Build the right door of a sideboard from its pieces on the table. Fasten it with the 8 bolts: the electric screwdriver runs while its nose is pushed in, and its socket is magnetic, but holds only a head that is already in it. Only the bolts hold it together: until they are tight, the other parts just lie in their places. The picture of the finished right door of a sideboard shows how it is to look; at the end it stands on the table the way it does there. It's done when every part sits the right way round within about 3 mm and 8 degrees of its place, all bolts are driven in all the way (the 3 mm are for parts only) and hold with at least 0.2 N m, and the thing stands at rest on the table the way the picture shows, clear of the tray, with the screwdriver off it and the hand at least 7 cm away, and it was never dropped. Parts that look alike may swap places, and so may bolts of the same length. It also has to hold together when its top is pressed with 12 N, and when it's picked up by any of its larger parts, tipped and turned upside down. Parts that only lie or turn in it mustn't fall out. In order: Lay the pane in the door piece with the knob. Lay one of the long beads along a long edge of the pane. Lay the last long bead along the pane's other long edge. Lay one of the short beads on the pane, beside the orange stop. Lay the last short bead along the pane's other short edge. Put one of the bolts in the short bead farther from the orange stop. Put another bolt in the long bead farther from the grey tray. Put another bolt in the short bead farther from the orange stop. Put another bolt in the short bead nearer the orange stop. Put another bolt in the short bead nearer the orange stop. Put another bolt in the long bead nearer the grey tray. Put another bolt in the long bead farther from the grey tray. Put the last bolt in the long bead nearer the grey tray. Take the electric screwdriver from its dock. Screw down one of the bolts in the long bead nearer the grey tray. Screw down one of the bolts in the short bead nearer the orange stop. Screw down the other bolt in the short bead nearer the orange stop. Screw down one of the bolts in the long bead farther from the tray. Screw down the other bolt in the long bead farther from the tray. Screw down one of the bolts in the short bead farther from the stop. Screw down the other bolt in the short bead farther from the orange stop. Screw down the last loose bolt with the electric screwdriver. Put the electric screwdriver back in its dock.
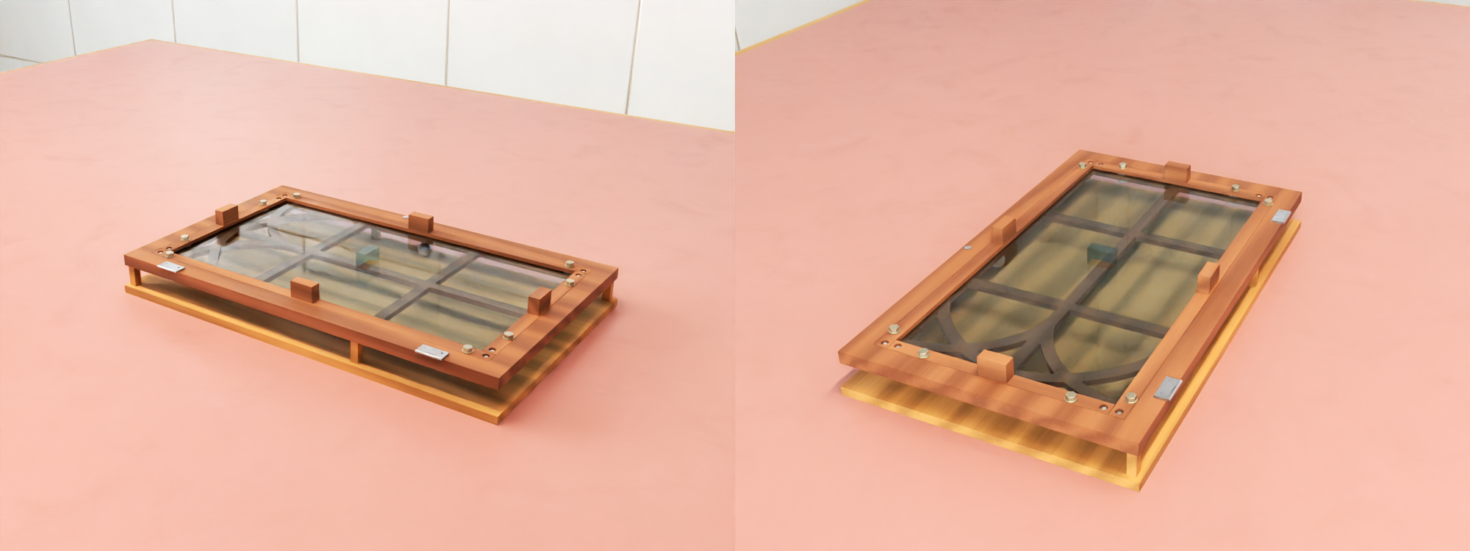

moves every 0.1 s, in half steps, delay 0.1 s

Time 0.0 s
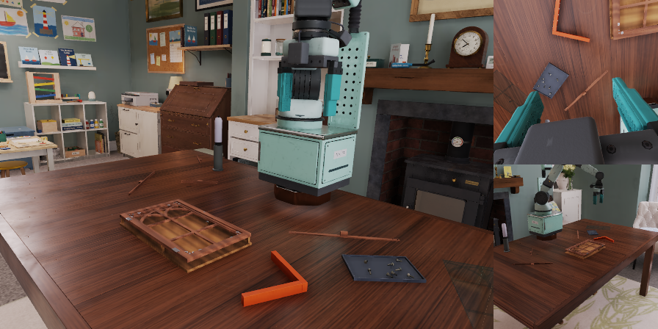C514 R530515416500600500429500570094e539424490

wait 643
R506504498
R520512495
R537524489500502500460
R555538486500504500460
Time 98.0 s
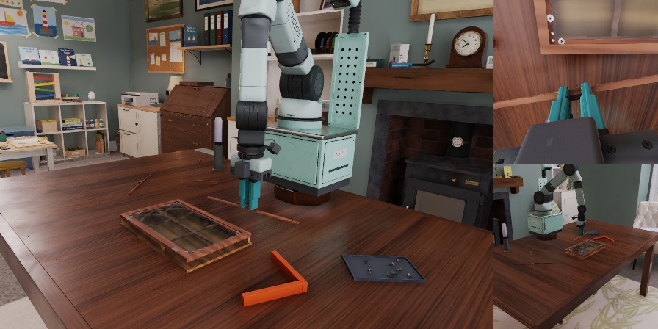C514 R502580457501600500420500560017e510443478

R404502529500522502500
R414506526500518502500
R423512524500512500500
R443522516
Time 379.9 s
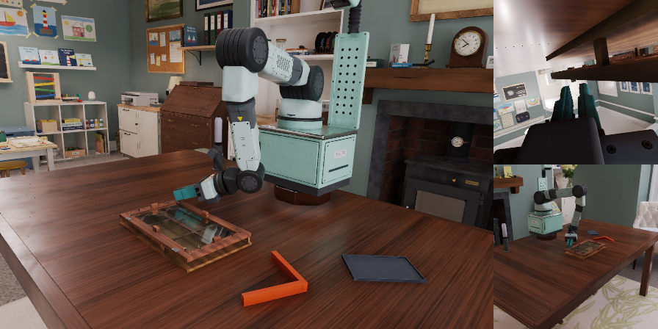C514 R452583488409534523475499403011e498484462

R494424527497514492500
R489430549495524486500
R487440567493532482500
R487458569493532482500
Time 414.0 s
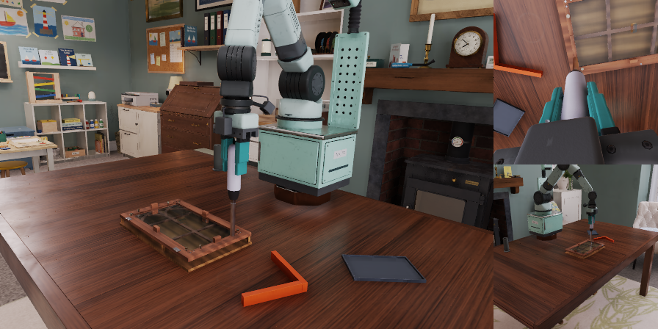C514 R495551436499600500429500570031e509433490

hold
hold
R500508502
hold
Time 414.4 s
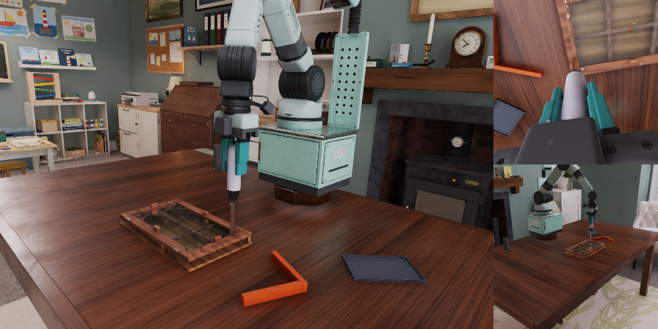C514 R495551436499600500429500570031e509433490

hold
hold
hold
hold
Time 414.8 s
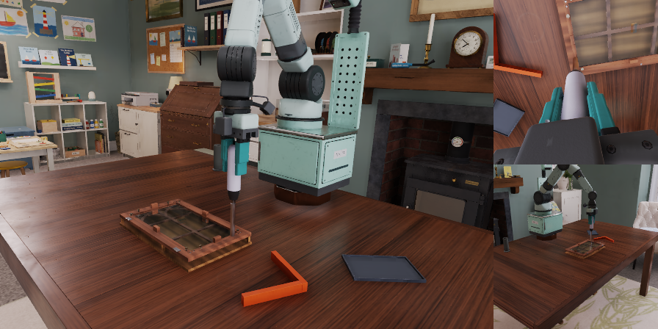C514 R495552436499600500428500570031e509433490

hold
hold
hold
hold
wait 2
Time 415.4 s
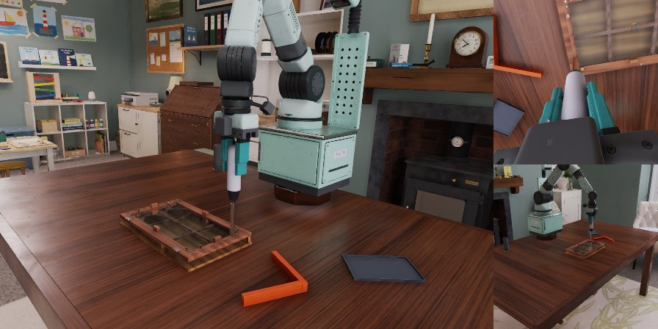C514 R495552436499600500429500570031e509433490

hold
hold
hold
hold
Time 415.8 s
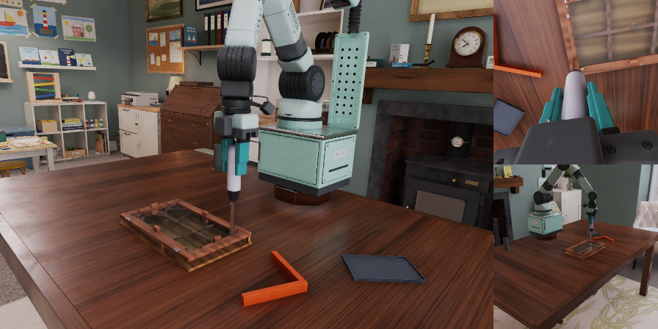C514 R495552436499600500429500570031e509433490

hold
hold
hold
hold
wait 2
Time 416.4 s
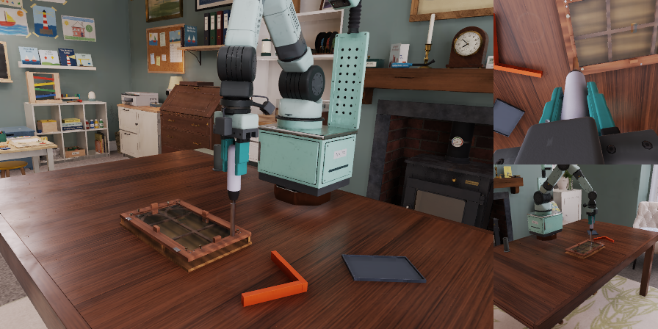C514 R495552436499600500429500570031e509433490

hold
hold
hold
hold
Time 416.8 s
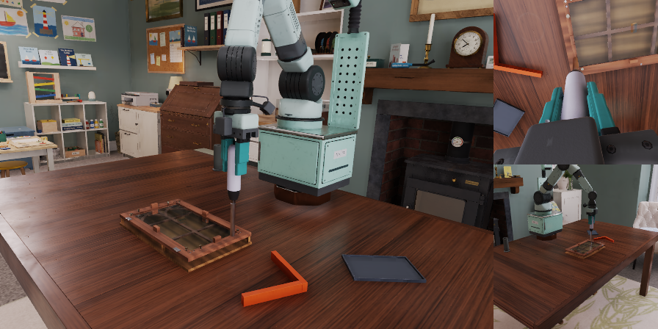C514 R495552436499600500429500570031e509433490

hold
hold
hold
hold
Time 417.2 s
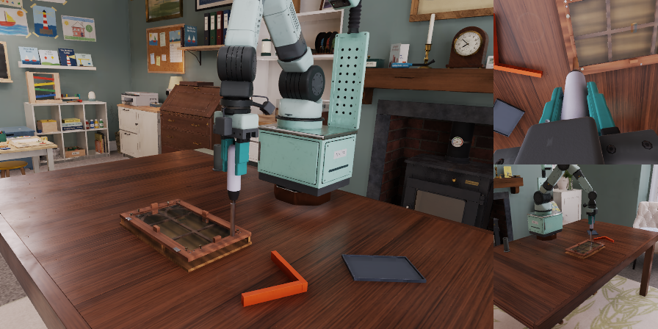C514 R495552436499600500429500570031e509433490

hold
hold
hold
hold
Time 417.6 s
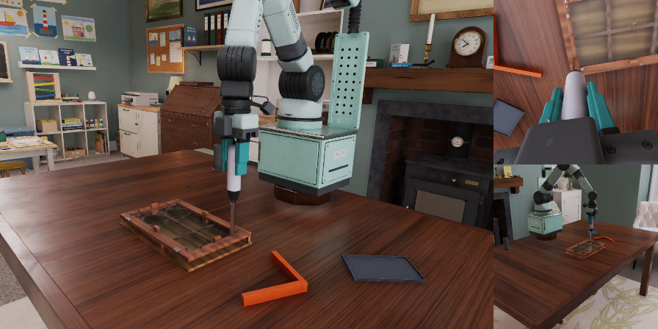C514 R495552436499600500429500570031e509433490

hold
hold
hold
hold
hold
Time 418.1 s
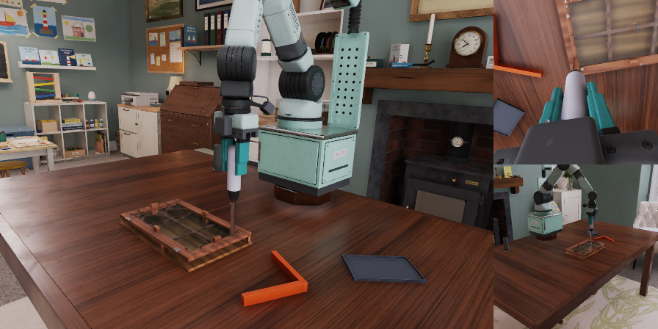C514 R495552436499600500429500570031e509433490

hold
hold
hold
hold
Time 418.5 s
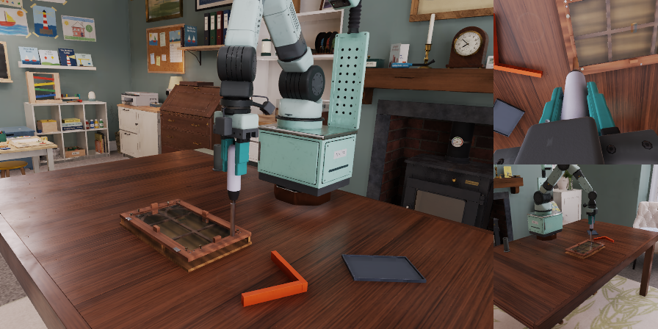C514 R495552436499600500429500570031e509433490

hold
hold
hold
hold
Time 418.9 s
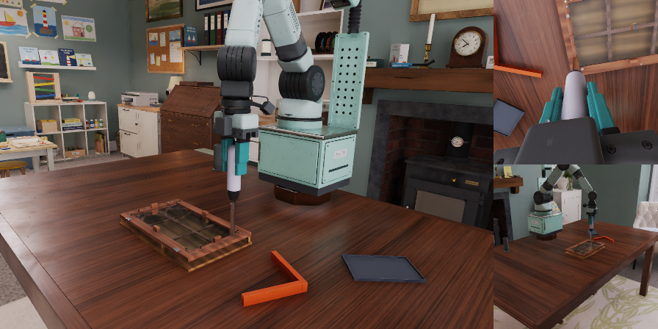C514 R495552436499600500429500570031e509433490

R498506500502500498500
R494500494506500496500
R485498485511500489500
R474502474519500483500
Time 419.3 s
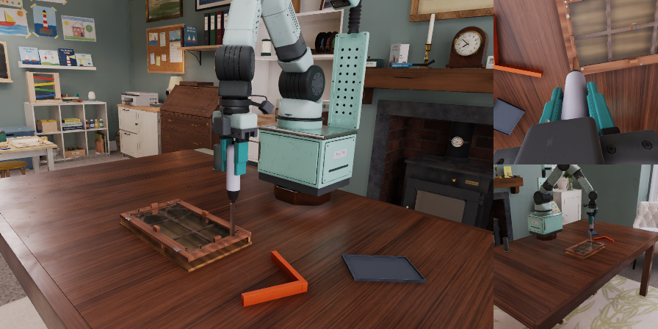C514 R495551435501600501429500570031e508434490

R465506464524500476500
R463508461524500474500
R463510461524500476500
R467512464523500478500
